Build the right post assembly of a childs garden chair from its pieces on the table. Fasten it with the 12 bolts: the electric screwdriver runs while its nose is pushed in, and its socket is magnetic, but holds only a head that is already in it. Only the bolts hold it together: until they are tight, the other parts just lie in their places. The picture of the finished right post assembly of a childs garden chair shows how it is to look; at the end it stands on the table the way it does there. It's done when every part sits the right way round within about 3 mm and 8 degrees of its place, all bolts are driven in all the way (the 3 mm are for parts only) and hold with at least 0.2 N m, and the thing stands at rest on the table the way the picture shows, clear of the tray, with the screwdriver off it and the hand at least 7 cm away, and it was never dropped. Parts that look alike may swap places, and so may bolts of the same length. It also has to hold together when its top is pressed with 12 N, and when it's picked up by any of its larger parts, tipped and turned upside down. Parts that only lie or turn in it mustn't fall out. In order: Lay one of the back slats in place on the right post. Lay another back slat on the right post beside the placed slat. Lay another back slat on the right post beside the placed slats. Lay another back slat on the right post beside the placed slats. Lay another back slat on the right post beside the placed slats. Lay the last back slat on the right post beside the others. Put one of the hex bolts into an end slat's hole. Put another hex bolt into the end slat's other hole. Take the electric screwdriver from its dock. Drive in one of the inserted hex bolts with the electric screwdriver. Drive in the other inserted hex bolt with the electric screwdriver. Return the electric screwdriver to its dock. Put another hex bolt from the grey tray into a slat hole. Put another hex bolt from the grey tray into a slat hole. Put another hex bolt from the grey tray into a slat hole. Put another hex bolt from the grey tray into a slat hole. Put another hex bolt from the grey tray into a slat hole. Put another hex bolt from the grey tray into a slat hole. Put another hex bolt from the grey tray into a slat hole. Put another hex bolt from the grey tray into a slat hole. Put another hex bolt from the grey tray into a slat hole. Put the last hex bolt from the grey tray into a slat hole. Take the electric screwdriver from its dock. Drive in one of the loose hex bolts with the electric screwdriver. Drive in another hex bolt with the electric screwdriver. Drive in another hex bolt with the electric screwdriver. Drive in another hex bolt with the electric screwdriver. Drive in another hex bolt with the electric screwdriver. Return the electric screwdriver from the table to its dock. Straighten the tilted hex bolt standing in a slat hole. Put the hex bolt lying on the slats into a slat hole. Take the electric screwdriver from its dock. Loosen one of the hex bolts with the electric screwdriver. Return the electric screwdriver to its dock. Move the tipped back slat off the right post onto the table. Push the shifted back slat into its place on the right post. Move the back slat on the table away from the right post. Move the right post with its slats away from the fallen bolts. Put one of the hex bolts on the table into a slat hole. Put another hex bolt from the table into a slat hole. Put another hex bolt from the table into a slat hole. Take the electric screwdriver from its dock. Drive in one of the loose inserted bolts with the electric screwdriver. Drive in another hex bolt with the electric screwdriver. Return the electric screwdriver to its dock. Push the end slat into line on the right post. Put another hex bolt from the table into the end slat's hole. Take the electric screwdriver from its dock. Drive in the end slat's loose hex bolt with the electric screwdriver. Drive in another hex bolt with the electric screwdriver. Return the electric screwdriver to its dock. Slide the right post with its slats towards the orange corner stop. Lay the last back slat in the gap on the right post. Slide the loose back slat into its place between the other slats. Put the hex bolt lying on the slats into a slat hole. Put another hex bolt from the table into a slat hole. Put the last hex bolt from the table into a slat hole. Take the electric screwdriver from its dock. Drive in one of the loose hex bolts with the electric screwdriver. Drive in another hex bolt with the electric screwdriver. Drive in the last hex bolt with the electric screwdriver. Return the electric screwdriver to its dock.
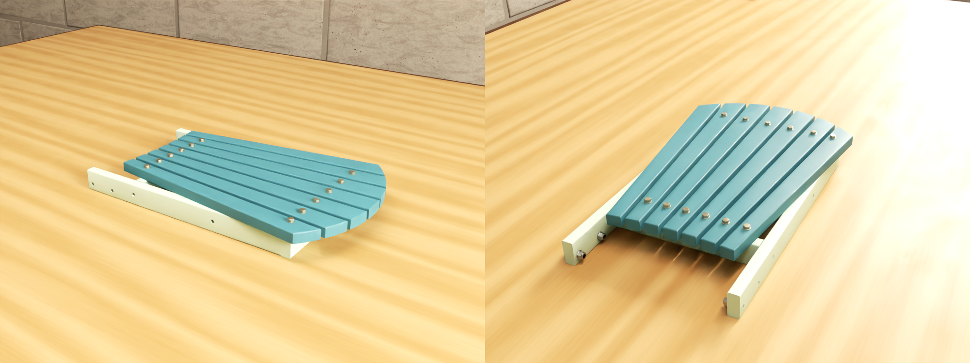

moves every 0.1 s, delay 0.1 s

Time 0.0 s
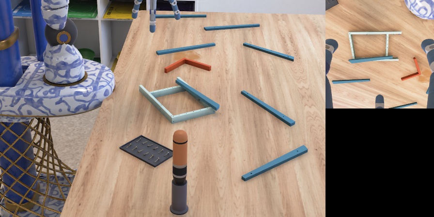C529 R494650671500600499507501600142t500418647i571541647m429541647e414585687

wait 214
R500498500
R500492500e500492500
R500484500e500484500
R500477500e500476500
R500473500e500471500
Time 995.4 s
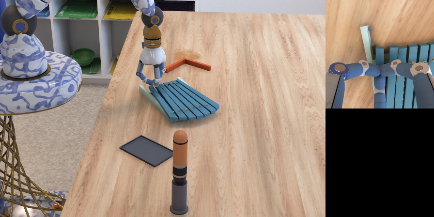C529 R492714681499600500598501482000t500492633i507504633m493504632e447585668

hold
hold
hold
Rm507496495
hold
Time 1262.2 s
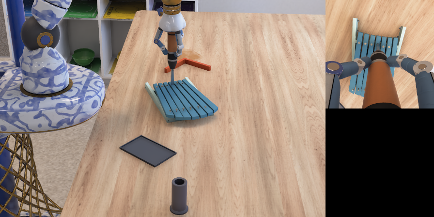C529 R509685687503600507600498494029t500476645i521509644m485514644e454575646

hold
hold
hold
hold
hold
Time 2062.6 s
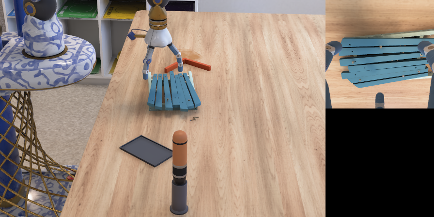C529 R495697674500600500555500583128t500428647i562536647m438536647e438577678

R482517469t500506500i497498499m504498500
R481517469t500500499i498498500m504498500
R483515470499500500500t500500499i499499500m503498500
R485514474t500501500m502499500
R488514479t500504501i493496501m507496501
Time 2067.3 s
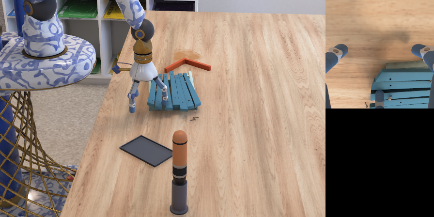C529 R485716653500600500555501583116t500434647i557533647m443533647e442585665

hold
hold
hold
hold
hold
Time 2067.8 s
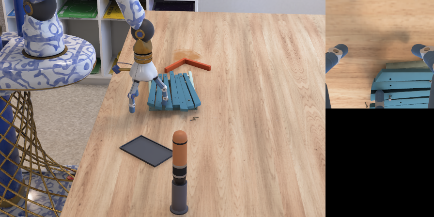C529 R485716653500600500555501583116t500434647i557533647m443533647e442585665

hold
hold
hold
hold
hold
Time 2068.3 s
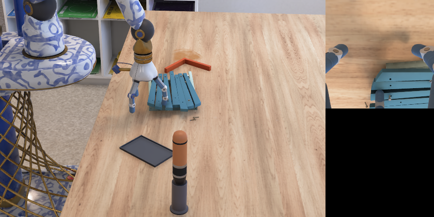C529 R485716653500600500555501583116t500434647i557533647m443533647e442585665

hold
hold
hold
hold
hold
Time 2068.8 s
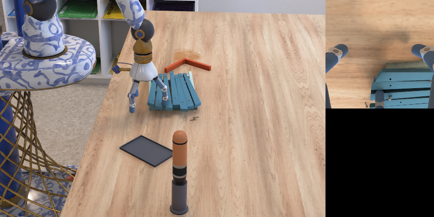C529 R485716653500600500555501583116t500434647i557533647m443533647e442585665

hold
hold
hold
hold
hold
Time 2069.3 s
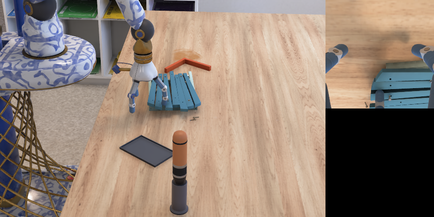C529 R485716653500600500555501583116t500434647i557533647m443533647e442585665

hold
hold
hold
hold
hold
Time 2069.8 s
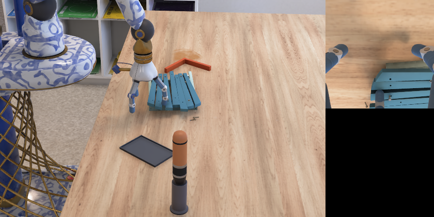C529 R485716653500600500555501583116t500434647i557533647m443533647e442585665

hold
hold
hold
hold
hold
hold
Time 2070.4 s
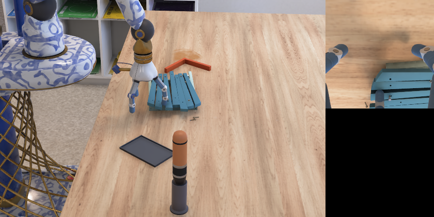C529 R485716653500600500555501583116t500434647i557533647m443533647e442585665

hold
hold
hold
hold
hold
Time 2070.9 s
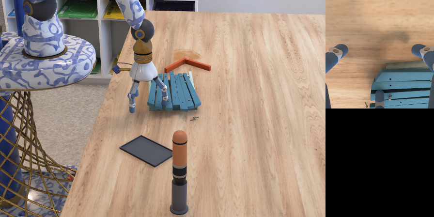C529 R485716653500600500555501583116t500434647i557533647m443533647e442585665

hold
hold
hold
hold
hold
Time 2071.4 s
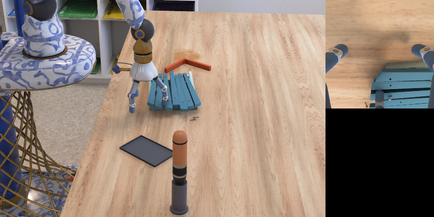C529 R485716653500600500555501583116t500434647i557533647m443533647e442585665

hold
hold
hold
R500501500
hold
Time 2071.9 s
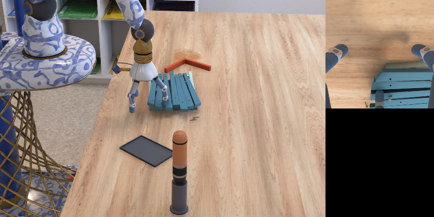C529 R485716653500600500555501583116t500434647i557533647m443533647e442585665

hold
R500500500
hold
hold
hold
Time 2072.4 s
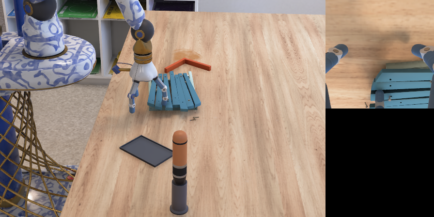C529 R485716653500600500555500583115t500434647i557533647m443533647e442585665

hold
hold
Rm499501500
hold
hold
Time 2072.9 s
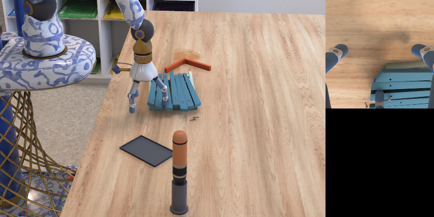C529 R485716653500600500555500583115t500434647i557533647m443533647e442585665

hold
hold
hold
hold
hold
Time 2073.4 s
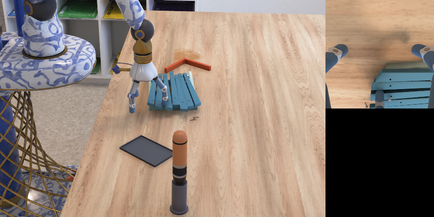C529 R485716653500600500555500583116t500434647i557533647m443533647e442585665

hold
hold
hold
hold
hold
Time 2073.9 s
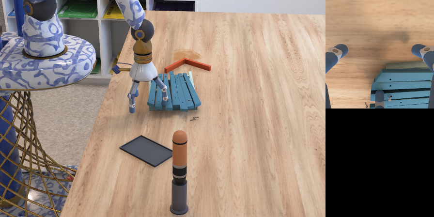C529 R485716653500600500555500583115t500434647i557533647m443533647e442585665

hold
R499500500
hold
R499500500
R499500500
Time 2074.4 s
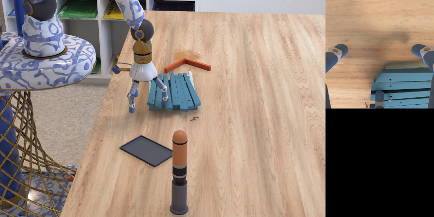C529 R485716653500600500555500583116t500434647i557533647m442533647e442585665

hold
hold
hold
Rm501500500
hold
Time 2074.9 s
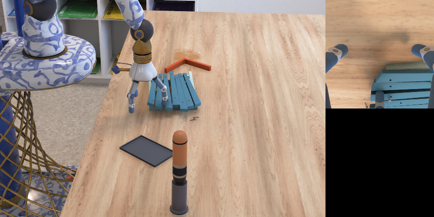C529 R484716653500600500555500583117t500434647i557533647m442534647e442585665

hold
Rm502499500
hold
hold
hold
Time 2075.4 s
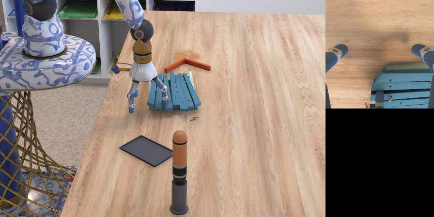C529 R484716653500600500555500583116t500434647i557533647m442534646e442585665

hold
Rm502499500
hold
hold
hold
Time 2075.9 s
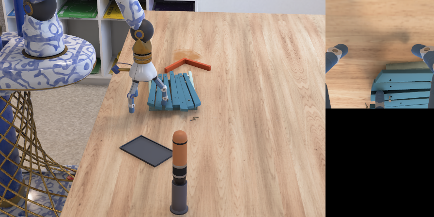C529 R484716653500600500555500583116t500434647i557533647m443533646e442585665

hold
Rm502499501
hold
Rm502498501
hold
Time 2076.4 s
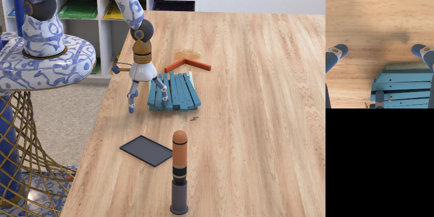C529 R484716653500600500555500583116t500434647i557533647m443534646e442585665

hold
hold
hold
hold
hold
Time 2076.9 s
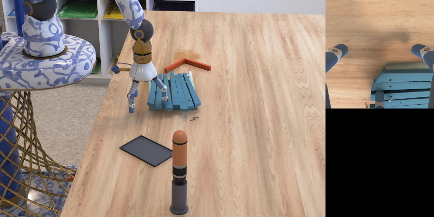C529 R484716653500600500555500583116t500434647i557533647m443533647e442585665

hold
hold
Rm503498501
hold
hold
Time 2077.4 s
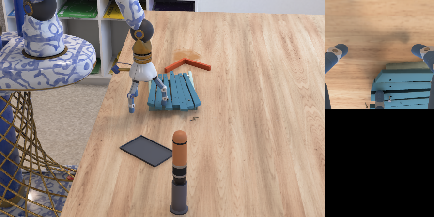C529 R484716653500600500555500583116t500434647i557533647m443533647e442585665

hold
hold
hold
Rm503498500
hold
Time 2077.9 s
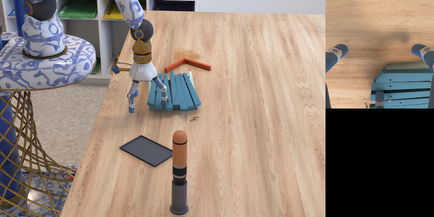C529 R484716653500600500555500583116t500434647i557533647m443533647e442585665

hold
hold
hold
hold
hold
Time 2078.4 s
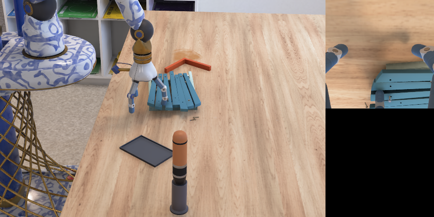C529 R484716653500600500555500583116t500434647i557533647m443533646e442585665

hold
hold
hold
hold
hold
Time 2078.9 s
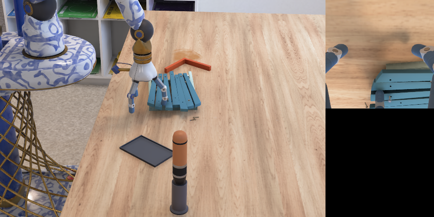C529 R484716653500600500555500583116t500434647i557533647m443533646e442585665

hold
Rm502499501
hold
hold
hold
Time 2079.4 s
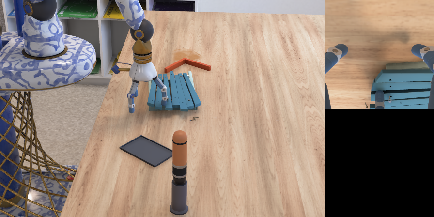C529 R484716653500600500555500583116t500434647i557533647m443533647e442585665

Rm503498500
hold
hold
hold
hold
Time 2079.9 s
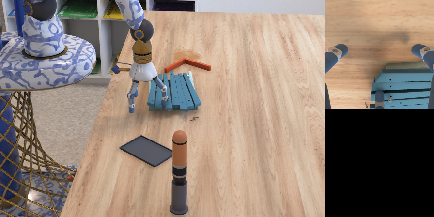C529 R484716653500600500555500583116t500434647i557533647m443533646e442585665

hold
R499500500
hold
R498500501
hold
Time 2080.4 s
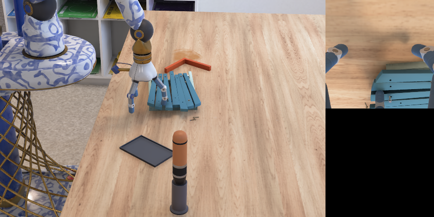C529 R484716653500600500555500583116t500434647i557533647m442533646e442585665

Rm503498501
hold
hold
hold
Rm504498501
